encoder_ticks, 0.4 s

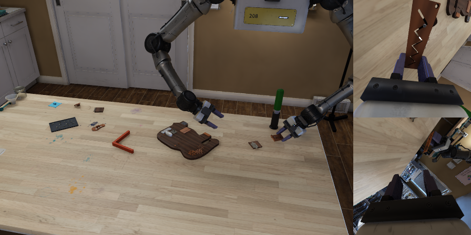R joints 1 50 -53 99 108 -38 -53, 259 -172 962, -1 85 -52, -71 36 60, 49. L joints -3 43 -67 96 55 -24 -5, 154 140 855, 2 -62 -78, -61 -63 49, 31. Torso joints 718. Base. Camera 1527 -66 1780, -82 -19 -53, -23 97 0
2054,2615,1447,3180,3274,1619,1440,49,2009,2537,1288,3136,2668,1774,1991,31,718,0,0,2048

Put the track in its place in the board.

2031,2499,1508,3047,3438,1504,1308,49,2070,2510,1242,3073,3177,1820,1560,0,717,0,0,2048
